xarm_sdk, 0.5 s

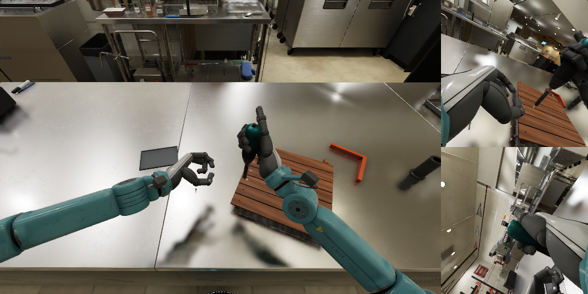R 466 -24 296, 16 90 40, 98 -17 0, 0, tips 66 96 78, 20 29 79, 5 25 65. L 456 15 146, 0 -93 -37, -100 0 0, 7, tips 18 -31 106, 18 -63 108, 7 -43 74. Base. Head 0 48. Camera 151 0 591, 67 0 -74, 0 -100 0
right.set_servo_cartesian([466.0, -24.3, 296.0, 0.0, -66.3, -100.0])
right.set_gripper_position(0)
right.move_thumb(66.4, 96.1, 77.9)
right.move_index(20.3, 29.3, 79.5)
right.move_middle(5.0, 25.5, 65.2)
left.set_servo_cartesian([456.2, 15.2, 145.9, 179.8, -68.3, -89.6])
left.set_gripper_position(66)
left.move_thumb(17.7, -30.8, 106.4)
left.move_index(17.7, -63.2, 107.8)
left.move_middle(6.7, -43.4, 74.2)
base.move(0.0, 0.0, 0.0)
head.move(-0.1, 48.1)

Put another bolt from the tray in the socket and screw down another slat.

right.set_servo_cartesian([465.2, -26.5, 262.4, 0.1, -66.7, -100.0])
right.move_thumb(64.6, 96.0, 79.5)
right.move_index(20.9, 29.0, 68.7)
right.move_middle(5.5, 29.1, 60.1)
left.set_servo_cartesian([455.7, 14.0, 112.9, 179.8, -68.3, -89.6])
left.set_gripper_position(69)
left.move_thumb(17.8, -30.7, 106.3)
left.move_index(17.7, -63.0, 107.4)
left.move_middle(6.6, -43.5, 74.4)
base.move(0.0, 0.1, 0.0)
